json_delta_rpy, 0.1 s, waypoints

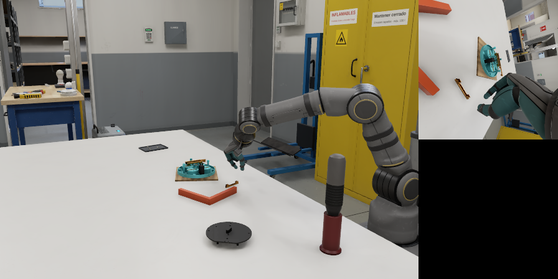R 376 -354 62, -40 -11 -91, 33 -94 -3, 7, tips 13 25 104, 13 53 105, 6 37 62. Base. Camera 960 711 448, -40 -89 -23, -91 41 -1

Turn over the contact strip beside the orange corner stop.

{"arm": {"position": {"x": -2.5, "y": -9.2, "z": -24.2}, "rotation": {"roll": -0.4, "pitch": 0.3, "yaw": 0.0}, "thumb": {"thumb_x": 0.0, "thumb_y": -0.2, "thumb_z": -0.2}, "index": {"index_x": -0.4, "index_y": 0.4, "index_z": 0.0}, "middle": {"middle_x": 0.0, "middle_y": -0.1, "middle_z": 0.0}}, "base": {"forward": 0.4, "left": 0.8, "turn_left": 0.0}}
